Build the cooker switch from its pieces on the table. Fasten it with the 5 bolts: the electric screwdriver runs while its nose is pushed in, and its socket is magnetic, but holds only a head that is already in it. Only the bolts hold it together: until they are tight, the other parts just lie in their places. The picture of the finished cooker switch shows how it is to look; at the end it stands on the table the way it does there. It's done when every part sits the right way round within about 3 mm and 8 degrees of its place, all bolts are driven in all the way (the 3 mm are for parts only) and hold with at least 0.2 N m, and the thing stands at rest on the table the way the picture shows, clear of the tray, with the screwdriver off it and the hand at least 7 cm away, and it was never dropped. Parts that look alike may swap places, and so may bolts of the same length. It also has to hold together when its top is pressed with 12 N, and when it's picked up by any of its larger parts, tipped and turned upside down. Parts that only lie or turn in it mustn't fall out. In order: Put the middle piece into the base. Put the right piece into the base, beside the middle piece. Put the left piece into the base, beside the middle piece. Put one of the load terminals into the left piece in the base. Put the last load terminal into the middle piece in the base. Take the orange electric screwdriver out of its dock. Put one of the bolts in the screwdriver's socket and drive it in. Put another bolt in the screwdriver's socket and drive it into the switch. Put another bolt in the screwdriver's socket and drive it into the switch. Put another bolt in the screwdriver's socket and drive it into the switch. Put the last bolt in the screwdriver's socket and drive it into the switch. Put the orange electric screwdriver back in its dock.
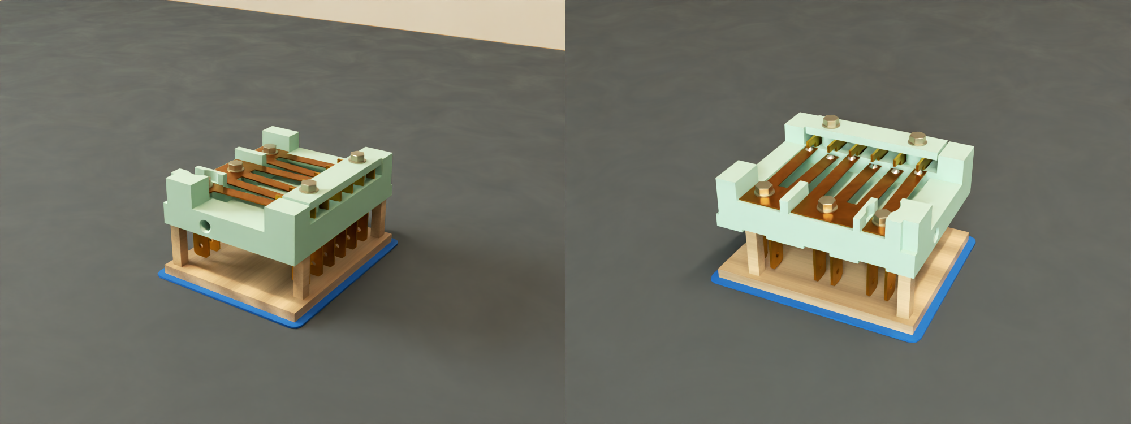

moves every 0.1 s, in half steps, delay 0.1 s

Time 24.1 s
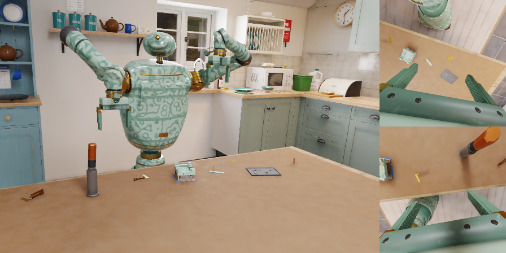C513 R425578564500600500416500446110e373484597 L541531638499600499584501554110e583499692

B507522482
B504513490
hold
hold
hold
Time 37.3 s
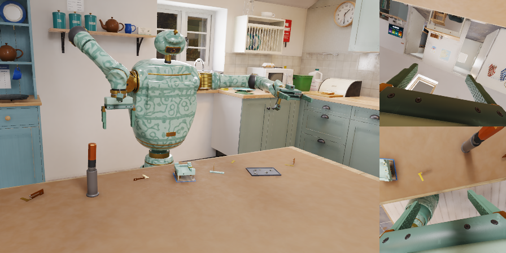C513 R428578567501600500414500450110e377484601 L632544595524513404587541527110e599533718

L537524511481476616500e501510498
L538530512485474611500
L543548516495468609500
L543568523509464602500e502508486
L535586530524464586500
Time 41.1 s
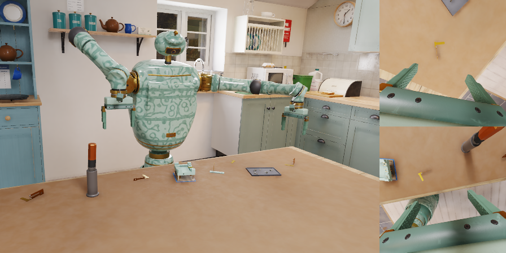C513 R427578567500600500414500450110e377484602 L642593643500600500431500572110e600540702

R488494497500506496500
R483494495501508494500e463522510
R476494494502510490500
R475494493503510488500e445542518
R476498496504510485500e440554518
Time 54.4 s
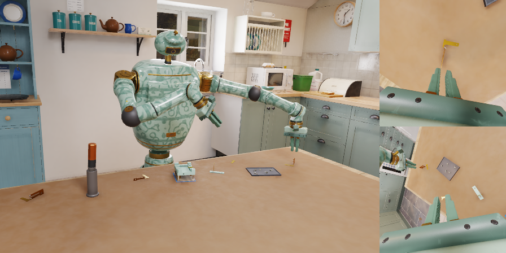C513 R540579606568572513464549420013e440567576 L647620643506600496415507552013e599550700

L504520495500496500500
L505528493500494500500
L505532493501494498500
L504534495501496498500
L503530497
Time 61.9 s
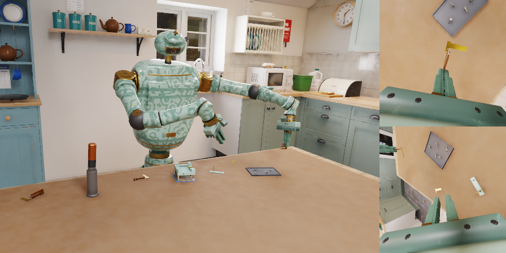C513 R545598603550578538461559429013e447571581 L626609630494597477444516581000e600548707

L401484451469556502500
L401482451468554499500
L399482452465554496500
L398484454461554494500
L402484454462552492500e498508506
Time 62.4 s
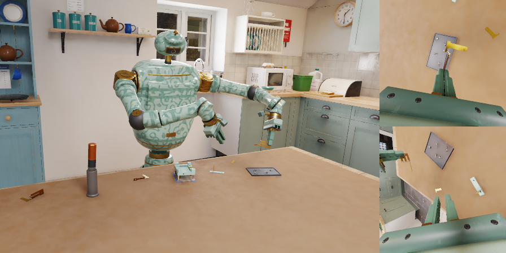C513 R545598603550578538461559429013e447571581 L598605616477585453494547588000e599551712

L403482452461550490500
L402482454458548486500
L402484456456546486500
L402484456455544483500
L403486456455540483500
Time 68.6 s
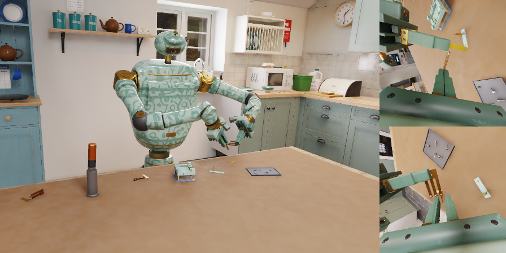C513 R549603605549578539459560431013e450573584 L562599598460559430549579538000e596561708

R500498500500500500487
hold
hold
hold
hold
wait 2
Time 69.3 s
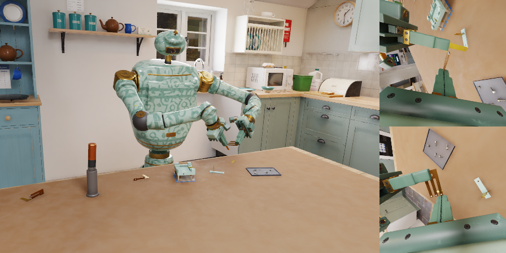C513 R549603605549578539459560431000e451573584 L562599598460559430549579538000e596561707

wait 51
L499498502500500500514
L499498502500500500513
hold
R500500500
hold
hold
hold
hold
hold
L500496504
L504492511
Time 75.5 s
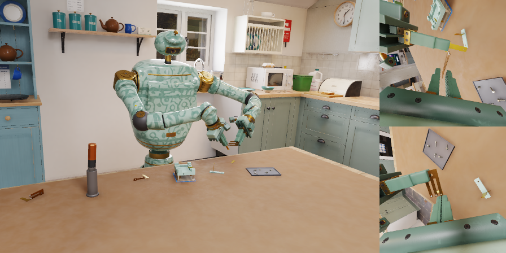C513 R549603605549578539459560431000e451573584 L562599598460559430549579538013e596561708

R499498502 L511482520
R497498501498496499500 L516476533503500499500
R490498498487480494500 L523474547514500493500
R482498492472462488500 L530476556526500485500
R471498486461444483500 L531484555538502477500
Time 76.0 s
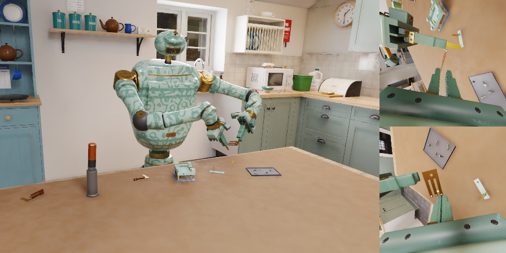C513 R547603605547580538473554420000e450572583 L567593608464568436553572546013e598553715

R467500481454432480500 L529494549549502473500
R466500479451424481500 L529500545554500471500
R466498479453422482500 L528502540555500469500
R466498479455420483500 L528500540555500469500
R466500479456420486500 L527500538552500470500
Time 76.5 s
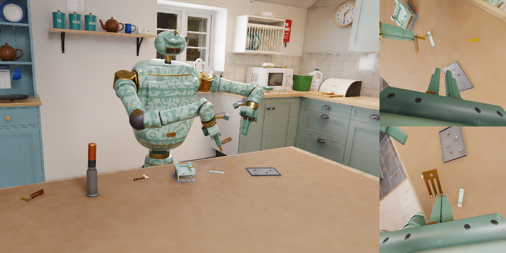C513 R538603599537587531542514410000e446570580 L575593621485596475566528569013e600547704

R466500479456416486500e493498495 L523498532544500473500
R467500481459416489500 L517498520533500479500
R468500484461416490500 L508500512520500489500
R468498482465416491500
R467498481466414492500 L499498502
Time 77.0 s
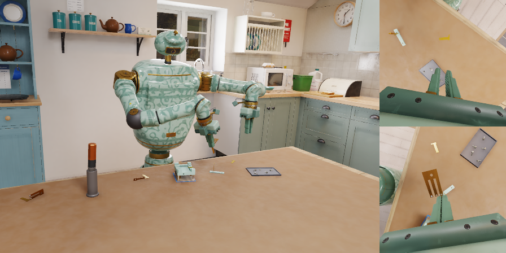C513 R530603594527593523590483461000e444569578 L579593626499600499569501573013e600543695

R465498481467414495500 L500498500501500498500
R465498481469412496500e493502497
R467498481473412497500
R467500480474410500500
R466500479476410501500
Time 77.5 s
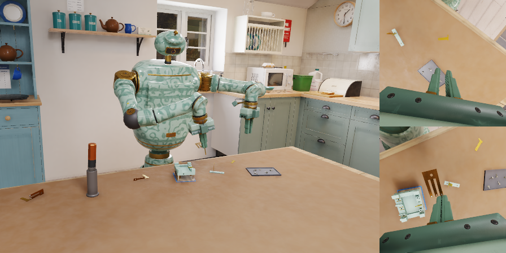C513 R519603588515598512582480553000e441569577 L579592625500600500569500573013e600543694

R465500481477410503500e494504499
R467500481479410504500
R467500480482408506500
R466504479485410509500
R468516482488418508500
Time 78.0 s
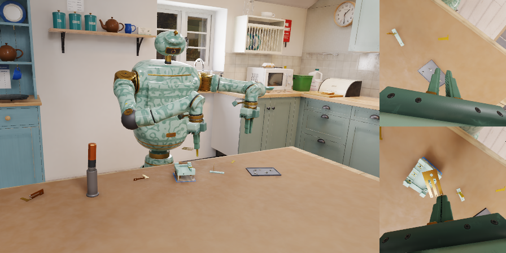C513 R511603582506600504522495598000e439570577 L579592626500600500569500573013e600543694

R474526485491432507500
R482530490493456506500e489514504
R491528496497482503500
R497518501
R499506502500500500500
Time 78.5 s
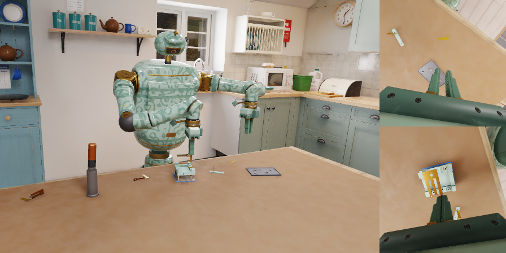C513 R506610579500600499478501598000e436574578 L579592625500600500569500573013e600543694

hold
hold
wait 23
R501504503500498500500
R501510503
R499514502
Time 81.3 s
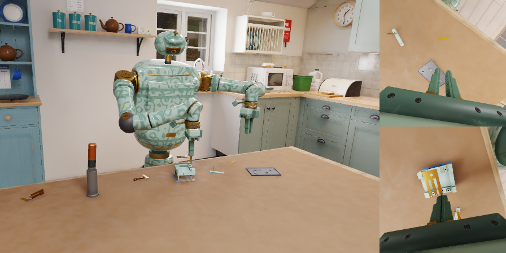C513 R507611580500600498478502597000e437575579 L579592625500600500569500573013e600543694

R498512504502500501500
R499510502
R500506500
R499502497
hold
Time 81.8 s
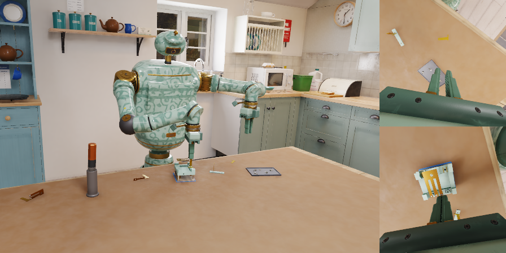C513 R507614580500600499478501597000e437577580 L579592625500600500569500573013e600543694

hold
R500498500
hold
hold
R499500502
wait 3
R498500499
R499502497
hold
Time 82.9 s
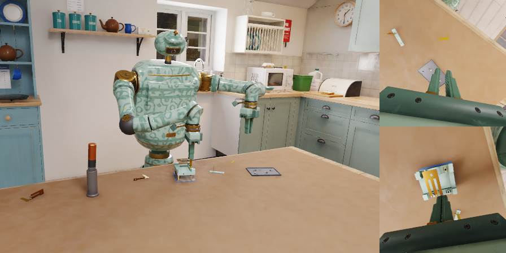C513 R507614579500600499478501597000e436577580 L579592625500600500569500573013e600543694

R502502501
R501500503
R499500502
hold
hold
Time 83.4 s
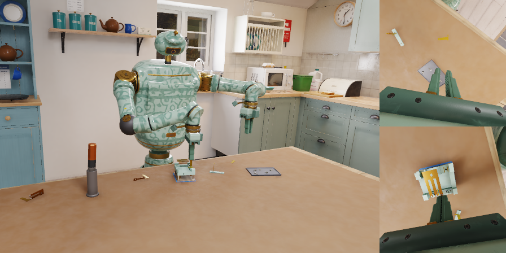C513 R507615579500600499478501597000e437577580 L579592625500600500569500573013e600543694

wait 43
R499502502
R499508502
R499514502
R500518500500498500500
R500520500
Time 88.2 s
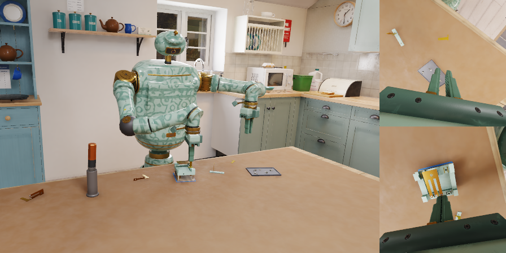C513 R507618579500600499477501597000e436579581 L579592625500600500569500573013e600543694

R499518502
R499514502498500499500
R502508501
R502506501
R501504503500502500500
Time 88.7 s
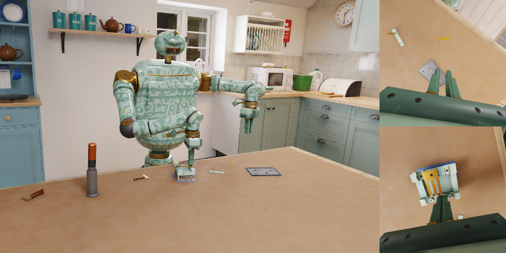C513 R507621579500600499477501597000e436582583 L579592625500600500569500573013e600543694

R499502502500504500500
R499502502
hold
hold
R499500502501498498500
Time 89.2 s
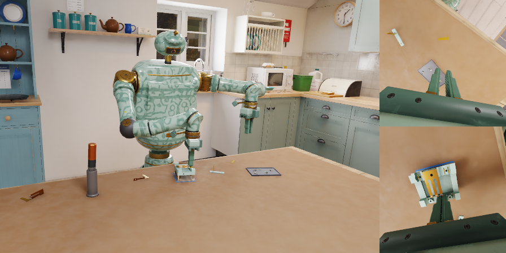C513 R507622579500600498478501598000e436582583 L579592625500600500569500573013e600543694

hold
R499502502500498500500
R501504503
R499504502
R499506502502502501500
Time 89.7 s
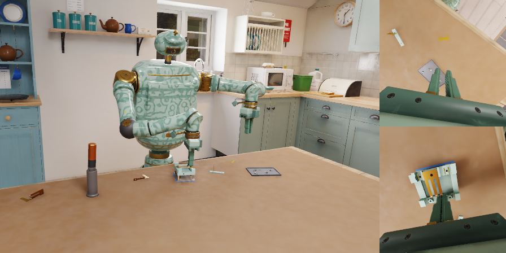C513 R507622579500600498477502597001e436582583 L579592626500600500569500573013e600543694

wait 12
R499504502
hold
R499500502
hold
R499498502501502498500
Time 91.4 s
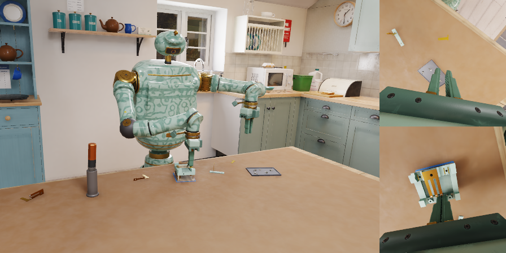C513 R507622579499600499478501597001e436582583 L579592625500600500569500573013e600543694

hold
R499498502500502500500
hold
hold
R501498503
R501498503500498500500
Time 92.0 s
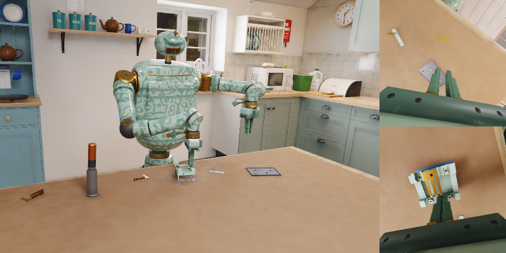C513 R507622579500600499479501598001e436582583 L579592625500600500569500573013e600543694

hold
R499498502500498500500
R499498502501496498500
hold
hold
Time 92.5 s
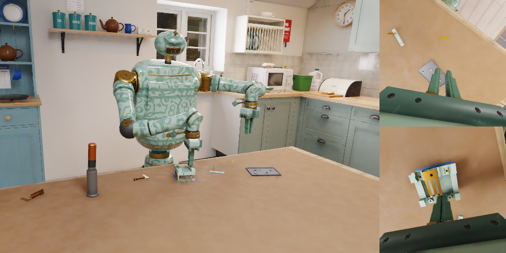C513 R507622579500600499477501597000e436582583 L579592625500600500569500573013e600543694

hold
hold
R501500503500502500500
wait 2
R501502503
R500504504
hold
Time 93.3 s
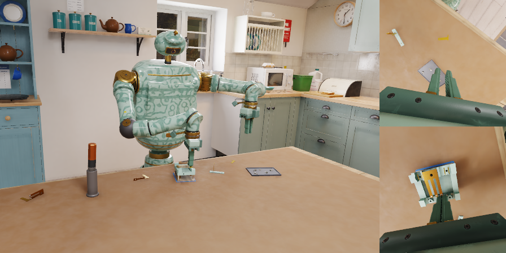C513 R507622579500600498477502597000e436582583 L579592625500600500569500573013e600543694

hold
hold
hold
hold
hold
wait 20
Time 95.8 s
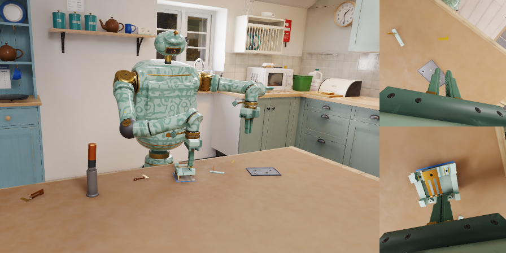C513 R507622579500600498477502597001e436582583 L579592625500600500569500573013e600543694

R500502504502502501500
hold
R500502504503502499500
R500500504503504499500
hold
R500502504502504501500
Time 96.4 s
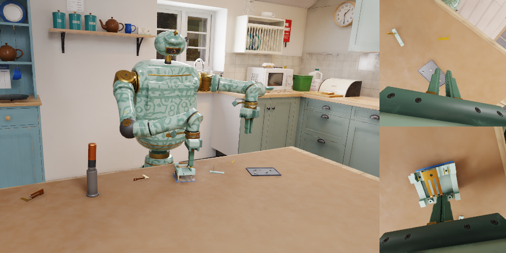C513 R507622579499600498479501598001e436582583 L579592625500600500569500573013e600543694

hold
R500502504501500498500
R500504504501498498500
R498502504503496499500
hold
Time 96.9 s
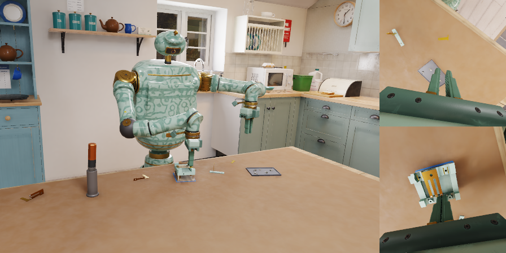C513 R507622579500600499479501598001e436582583 L579592625500600500569500573013e600543694

R499502502500496500500e501508507
R499504502500496500500
hold
hold
hold
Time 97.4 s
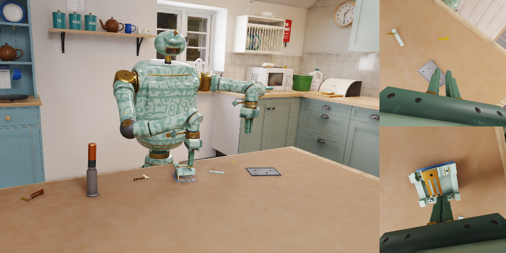C513 R507622579499600498477501597000e436583584 L579592626500600500569500573013e600543694

hold
R499504502502502501500
R499504502503504499500
R499506502
hold
R499506502500500500500
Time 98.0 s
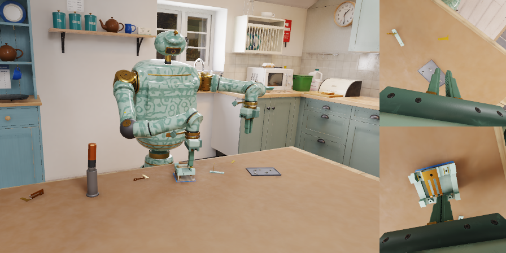C513 R507622579500600499478501598001e436583584 L579592626500600500569500573013e600543694

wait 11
R499504502
R499502502
R499500502
R499500502500502500500
hold
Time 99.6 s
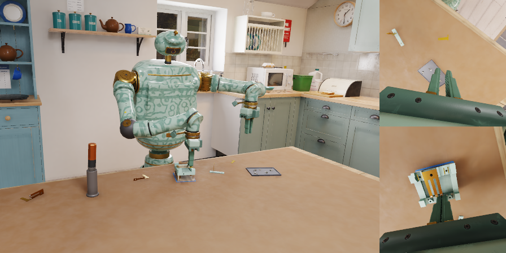C513 R507622579499600499479501598001e436582584 L579592625500600500569500573013e600543694

R499500502500502500500
hold
hold
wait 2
R499500502503498499500
hold
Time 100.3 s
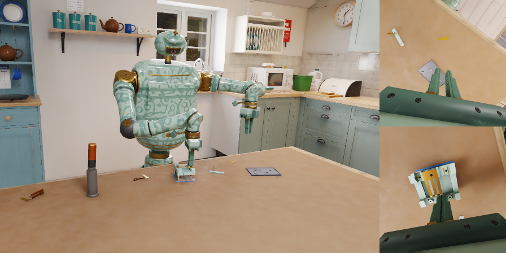C513 R507622579500600499479501598001e436582584 L579592625500600500569500573013e600543694

R499500502500498500500
R499500502500498500500
R499500502500498500500
hold
hold
hold
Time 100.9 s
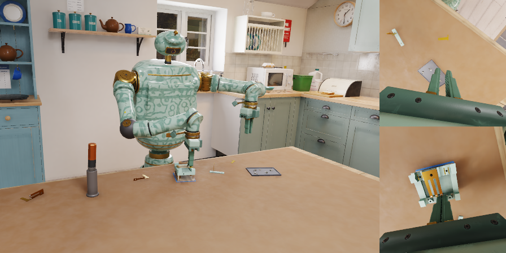C513 R507622579500600499477501597001e436582584 L579592625500600500569500573013e600543694

R499502502500502500500
hold
R500504500
R500506500
hold
hold
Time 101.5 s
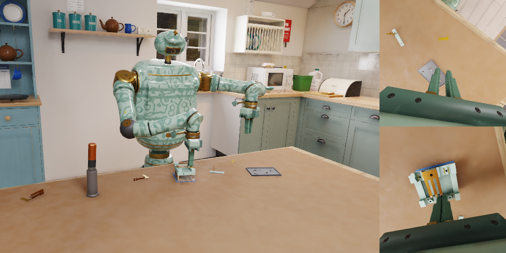C513 R507622579499600498478501598001e436582584 L579592626500600500569500573013e600543694

R500506500
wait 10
R500508500
R498508499
R498510499
R499510502503502499514
R499510502503502499506
hold
R498506499500500500500
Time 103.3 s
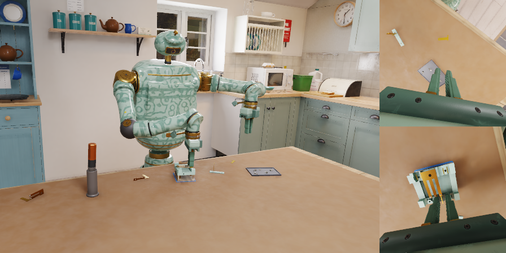C513 R507623579500600499479501598004e436583584 L579592626500600500569500573013e600543694

hold
hold
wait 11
R499506502
R502506501
R506506502
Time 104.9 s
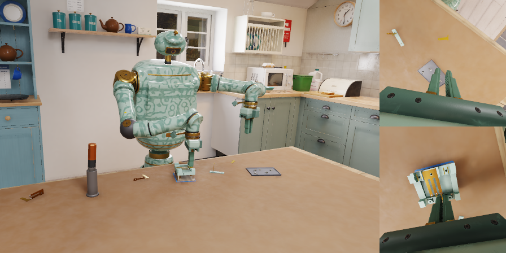C513 R507623579500600499479501598004e436583584 L579592626500600500569500573013e600543694

R510506502
R518506503
R523506508
R523504508
R519500506
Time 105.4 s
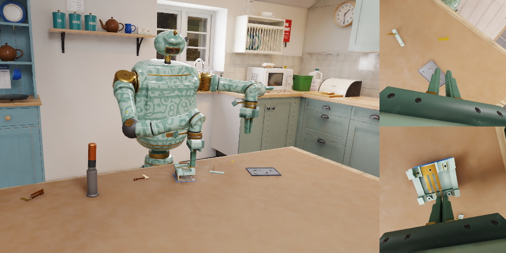C513 R511623580499600499479501598003e440582585 L579592626500600500569500573013e600543694

R513492506501498498540
R497478501501500498540
R479468498499500497540
R473470497498500499523
R475478498
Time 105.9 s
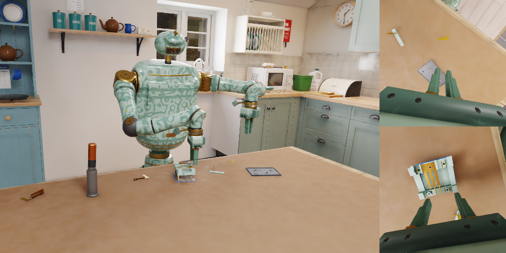C513 R508617580500600499478501598066e438579582 L579592626500600500569500573013e600543694

R482486497
hold
R498498499502500501500
hold
hold
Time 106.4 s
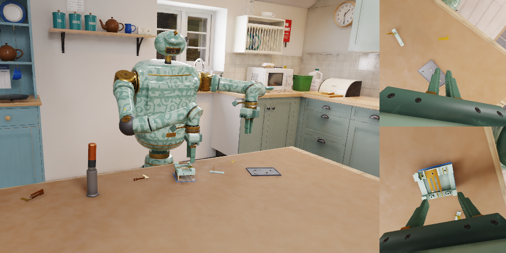C513 R506615580499600499478501598066e436578580 L579592625500600500569500573013e600543694

hold
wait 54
R496500500500510500500 L492498494499504502500
R490500498501530498500 L476498479499514506500
R482502492502554496500e475502493 L456496460497526512500
R471504487503578497500 L437492443494536515500
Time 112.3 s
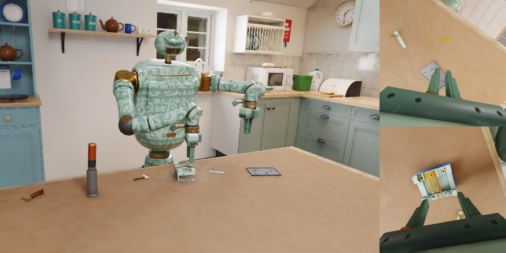C513 R504616579501600500500500600066e433578579 L574592621495600499576504565013e599544690

R464504487505592498500 L425490435492542518500
R463502489505596498500e455494489 L421488436491542520500
R465502491505598498500 L420490437489542519500
R465502491507596499500 L426492438486542518500
R464502487510594498500 L429490437483542519500
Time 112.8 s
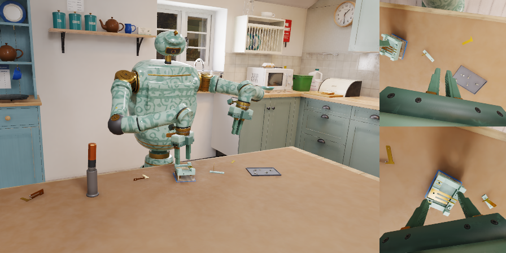C513 R495617576504600503578495562066e421575576 L554590603477597496593523530013e593549671

R464502487509596499500 L428488439483542519500
R462504486511598500500e455494498 L426486440481542518500
R464504487513596501500 L423488441480540517500
R465504489513594501500 L422490443480538517500
R465504489513594501500 L427488442478538517500
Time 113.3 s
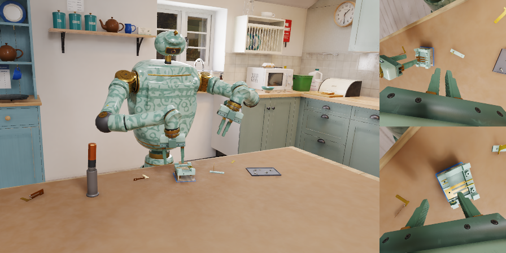C513 R485618572509599507597492476066e408573575 L534587586459591493591540488013e581555656

R463504489514594502500 L428486439476538516500
R463502489515594504500 L424484433474538515500
R463502489515594504460e459490504 L430486440475532513500
R462502488516596503460 L447490456480524511500
R463502489518596503460 L468494473486514507500
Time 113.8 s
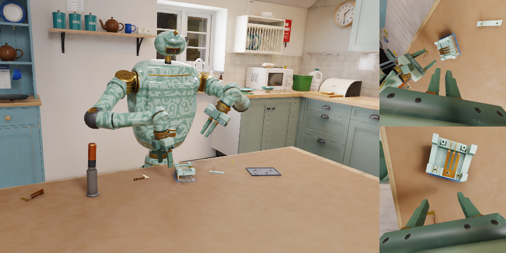C513 R476619570514599510549501413040e396570576 L516584571445583491577545454013e566558642

R465502489519594506487
R465504489519592506500 L498500499497500501500
R463504489519592506500
R461502490521594507500
R463502491524594506500 L500498500
